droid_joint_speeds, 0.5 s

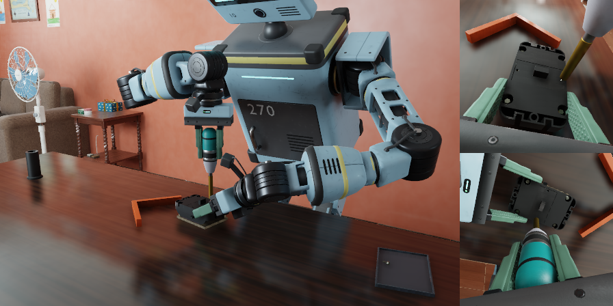R joints 111 11 -75 98 -95 105 60, 451 4 162, -2 -1 -100, 44 -90 0, 35. L joints 88 39 -79 93 -59 47 -71, 485 30 37, -13 -86 -50, -99 15 0, 74. Torso joints 366. Base. Camera 1237 604 414, -80 -55 -25, -57 82 -1

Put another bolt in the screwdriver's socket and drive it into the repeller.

[0.00, 0.00, 0.00, 0.00, 0.00, 0.00, 0.00, 1.00, 0.00, 0.00, 0.00, 0.00, 0.00, 0.00, 0.00, 0.42, 0.000, 0.000, 0.000, 0.000]
